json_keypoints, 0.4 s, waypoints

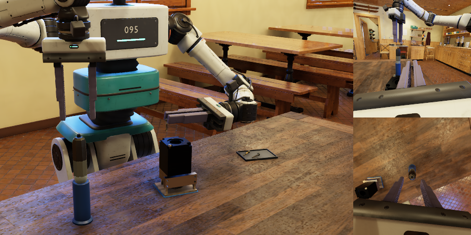R 511 -332 1024, 0 0 -100, -42 -91 0, 52. L 438 -39 953, -9 -99 5, -98 10 19, 8. Base. Camera 1440 -697 1311, -79 54 -29, 56 83 2
{"right": {"points": [511.3, -331.6, 1144.5, 526.4, -298.6, 1024.5, 496.3, -364.4, 1024.4]}, "left": {"points": [448.8, 80.9, 947.1, 424.2, -37.2, 955.3, 451.8, -39.9, 949.8]}, "base": [0.0, 0.0, 0.000]}

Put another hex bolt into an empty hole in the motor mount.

{"right": {"points": [511.3, -331.5, 1144.4, 526.4, -298.6, 1024.4, 496.3, -364.4, 1024.4]}, "left": {"points": [442.5, 63.7, 929.7, 432.2, -55.7, 940.9, 452.6, -55.8, 940.9]}}
